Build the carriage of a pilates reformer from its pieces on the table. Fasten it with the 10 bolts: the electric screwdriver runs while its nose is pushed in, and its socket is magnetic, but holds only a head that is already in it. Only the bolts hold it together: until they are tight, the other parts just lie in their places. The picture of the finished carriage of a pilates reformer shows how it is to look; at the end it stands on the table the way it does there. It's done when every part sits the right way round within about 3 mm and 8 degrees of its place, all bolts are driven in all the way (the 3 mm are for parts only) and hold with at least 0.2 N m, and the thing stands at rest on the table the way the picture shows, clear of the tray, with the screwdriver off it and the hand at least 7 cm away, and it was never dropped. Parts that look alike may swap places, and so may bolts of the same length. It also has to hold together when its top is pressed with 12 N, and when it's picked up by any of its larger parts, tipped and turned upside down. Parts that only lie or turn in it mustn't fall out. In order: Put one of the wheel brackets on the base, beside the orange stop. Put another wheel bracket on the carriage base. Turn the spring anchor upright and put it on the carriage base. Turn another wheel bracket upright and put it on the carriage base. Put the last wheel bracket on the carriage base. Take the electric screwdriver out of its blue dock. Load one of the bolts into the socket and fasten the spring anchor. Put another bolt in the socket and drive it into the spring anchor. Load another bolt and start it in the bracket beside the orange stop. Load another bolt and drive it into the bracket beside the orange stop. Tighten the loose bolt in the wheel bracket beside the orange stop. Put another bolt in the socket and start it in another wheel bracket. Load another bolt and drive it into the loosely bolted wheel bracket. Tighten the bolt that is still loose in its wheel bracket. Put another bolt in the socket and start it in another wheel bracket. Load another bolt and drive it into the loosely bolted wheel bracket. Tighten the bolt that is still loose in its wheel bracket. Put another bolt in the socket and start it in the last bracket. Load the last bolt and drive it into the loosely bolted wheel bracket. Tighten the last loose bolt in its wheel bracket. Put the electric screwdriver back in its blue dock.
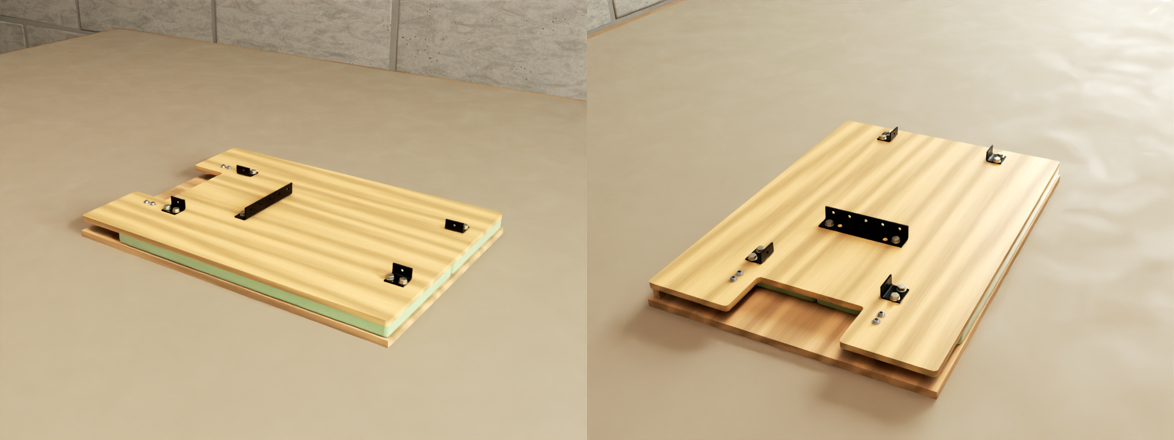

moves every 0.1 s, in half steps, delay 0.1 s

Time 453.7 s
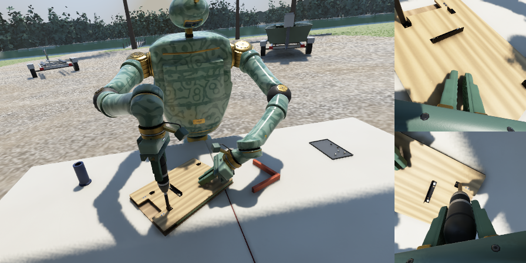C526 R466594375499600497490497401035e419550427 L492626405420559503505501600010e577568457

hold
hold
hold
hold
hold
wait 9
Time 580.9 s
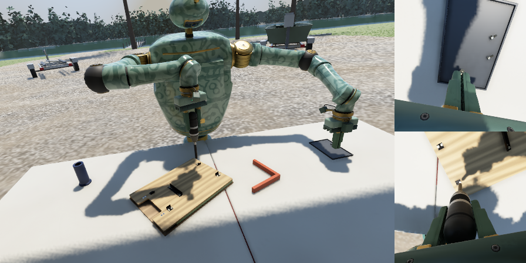C526 R490586437498600498416497446035e418530425 L634625443498600500598502518002e627546513

L407498505526466508500e492508460
L402500508527466510500
L400500509526464512500
L397500508525464515500
L398500505524464516500
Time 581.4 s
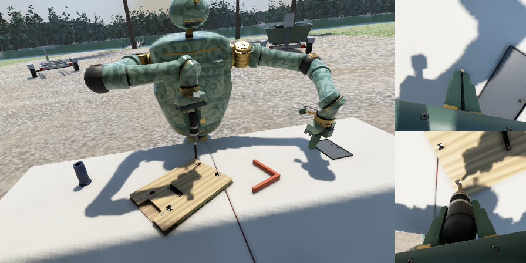C526 R490586436498600498416497446035e418530425 L608625445486597521587501549002e625548503

L396498502522464517500
L397498504521464520500
L395498505521464520500
L399496503520464521500
L398494501517464525500
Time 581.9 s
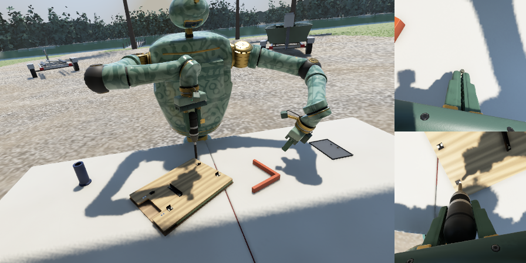C526 R490586436498600498416497446035e418530425 L580625446462587532566501575002e622552495

L400494500514464524500
R502496503500498500500 L397496499513462525500
R508492505500494500500 L397496497511462526500
R517488509500486500500 L399494496509464527500
R533478515500472500500e535498495 L404494495508464528500
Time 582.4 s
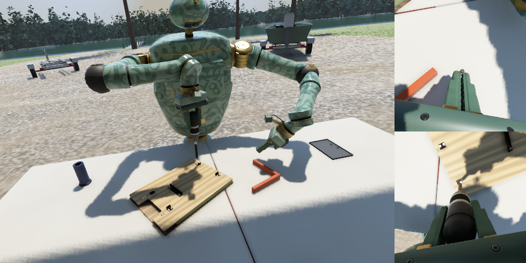C526 R491585437498600498418497443035e419530425 L553623446434571526537501593002e619558492

R546470521500462500500 L405496494506462529500
R552470525500460500500 L405496494503462528500e491528512
R554474523499466498500 L405494494500462528500
R546486519499476498500 L404494492500464528500
R535498512500488500500 L410494491498464527500
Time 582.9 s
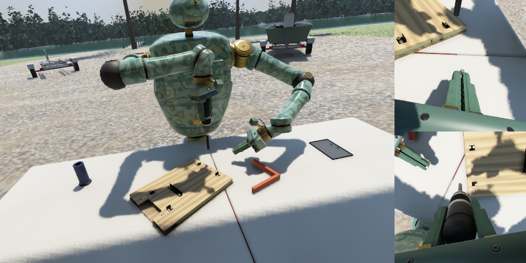C526 R503579442498600497440497420035e432528424 L526622445414550503504501600002e616566495

R522502505 L422494491497468525500
R511502503 L436494494496474521500
R504500502 L454496497497480514500
L473498498497488507500
L487498498
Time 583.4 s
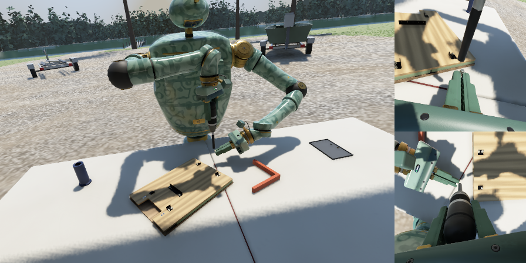C526 R508580443498600498443497418035e438528424 L509621443408534481480500598002e611576498

hold
L501500502500498500500
hold
hold
hold
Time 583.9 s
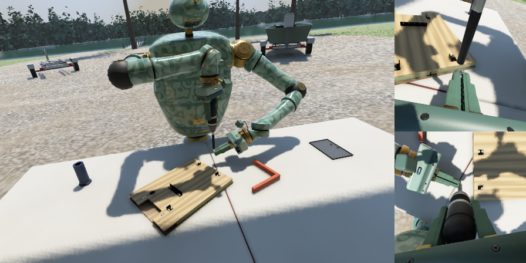C526 R508580443498600498443497418035e438528424 L508621443408533480478500598002e611577498

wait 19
R499500503
R499504505
R500508507500502500500
R499508505
R499506505500502500500
R498504504
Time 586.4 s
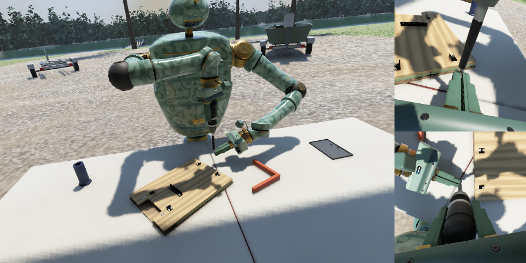C526 R507582444498600498442497419035e438529424 L508621443408533480478500598002e611577498

R499502503500502500500e499512498
R499502503
R498502501500502500500
hold
hold
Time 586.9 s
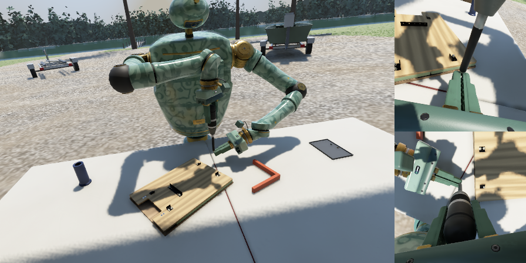C526 R507584444498600498440497420035e438532424 L508621443408533480478500598002e611577498

R500498500
hold
R503498501
R502498503
R500498504
